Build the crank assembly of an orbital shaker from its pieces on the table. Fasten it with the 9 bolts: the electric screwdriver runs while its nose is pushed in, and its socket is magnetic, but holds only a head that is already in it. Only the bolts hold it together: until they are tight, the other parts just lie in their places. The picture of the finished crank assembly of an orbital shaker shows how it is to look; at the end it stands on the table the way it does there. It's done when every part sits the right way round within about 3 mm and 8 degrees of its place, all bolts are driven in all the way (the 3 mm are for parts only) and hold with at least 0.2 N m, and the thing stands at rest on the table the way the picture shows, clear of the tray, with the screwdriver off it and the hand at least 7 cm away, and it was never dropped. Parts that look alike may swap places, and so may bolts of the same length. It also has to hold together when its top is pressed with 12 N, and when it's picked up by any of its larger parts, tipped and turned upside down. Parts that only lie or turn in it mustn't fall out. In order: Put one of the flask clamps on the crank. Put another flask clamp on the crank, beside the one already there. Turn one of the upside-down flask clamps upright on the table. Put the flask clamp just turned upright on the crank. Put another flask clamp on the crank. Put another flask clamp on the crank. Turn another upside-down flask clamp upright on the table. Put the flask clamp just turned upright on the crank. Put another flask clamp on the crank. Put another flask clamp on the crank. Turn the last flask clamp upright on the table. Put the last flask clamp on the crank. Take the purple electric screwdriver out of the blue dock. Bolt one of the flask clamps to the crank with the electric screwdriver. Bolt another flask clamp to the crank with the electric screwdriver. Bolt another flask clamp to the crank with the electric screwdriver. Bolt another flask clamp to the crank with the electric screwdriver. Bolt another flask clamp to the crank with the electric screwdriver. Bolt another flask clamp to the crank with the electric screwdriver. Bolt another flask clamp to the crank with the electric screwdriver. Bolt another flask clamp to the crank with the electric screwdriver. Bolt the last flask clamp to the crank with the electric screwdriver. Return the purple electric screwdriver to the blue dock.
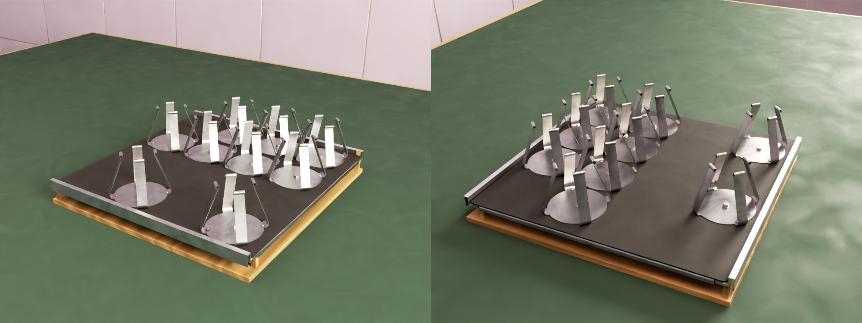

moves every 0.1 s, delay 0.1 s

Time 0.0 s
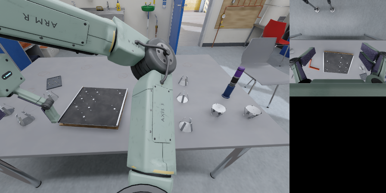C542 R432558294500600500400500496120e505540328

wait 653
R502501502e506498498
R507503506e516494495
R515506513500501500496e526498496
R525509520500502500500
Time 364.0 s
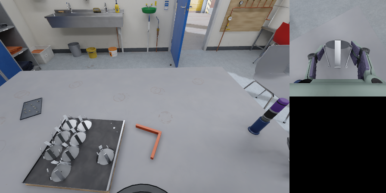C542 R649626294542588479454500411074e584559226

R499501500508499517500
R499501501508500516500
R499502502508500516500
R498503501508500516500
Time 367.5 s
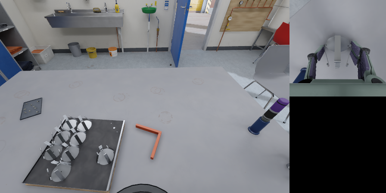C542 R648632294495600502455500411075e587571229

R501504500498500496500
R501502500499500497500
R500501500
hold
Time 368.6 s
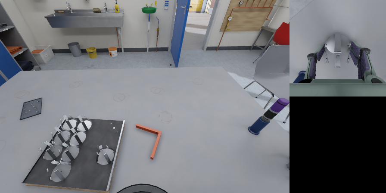C542 R648634294500600499455499411079e586571228

hold
R501498500
R502493500
R503486499500500500490
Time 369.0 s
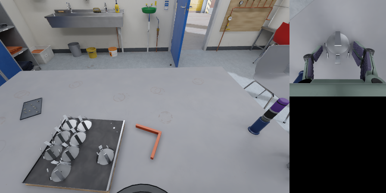C542 R649633294500600500455500411086e586571228

R503479498
R503476498500500500484
R502480499
R501486500500499500491
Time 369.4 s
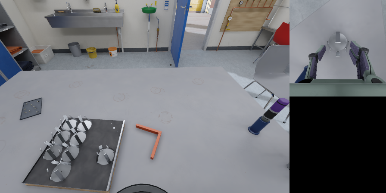C542 R650624293500600500455500411067e586567229

R500492500
R500495500500500500500
hold
R500499500
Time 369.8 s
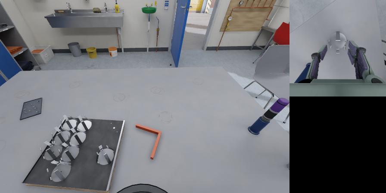C542 R650621293500600500455500410062e586565230

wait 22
R501502499
R501505499500500500474
R501505499
hold
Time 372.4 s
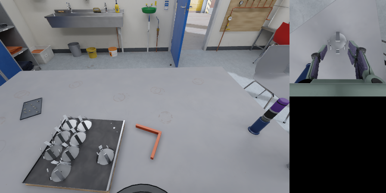C542 R650622293500600500455500410062e586565230

hold
hold
hold
hold
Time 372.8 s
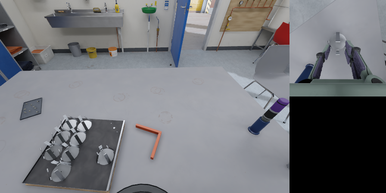C542 R650622293500600500455500410044e586566230

hold
hold
R500500500500499500504
hold
hold
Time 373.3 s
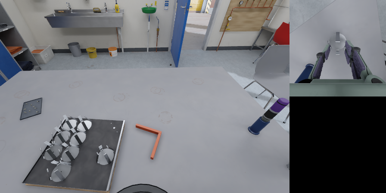C542 R650622293500600500456500410043e586565229

hold
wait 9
R500496500
R499489500
R499476500
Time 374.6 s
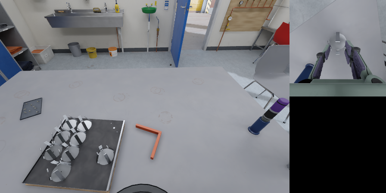C542 R650622293500600500456500410043e586565229

R499462500
R495454501
R488452503500498500500
R473462506499495500500
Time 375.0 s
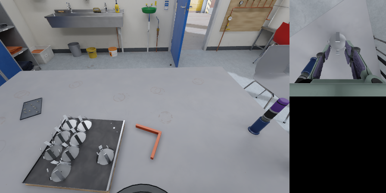C542 R649608293500600500456500410043e585558231

R458478510499493500500
R448490512500491501500
R446496512500490502500
R446499512500490502500e495499485
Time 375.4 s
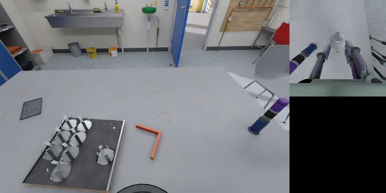C542 R633596297501600499465500406043e581551225

R447500513500491501500
R447501513500491501500
R448502512500490501500
R447502512500490501500
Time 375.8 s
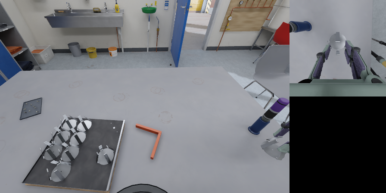C542 R610596302501600499479500402043e579549219

R445501513500490501500
R446500513500491501500
R447500513500491502500
R447501513500490502500e503499511
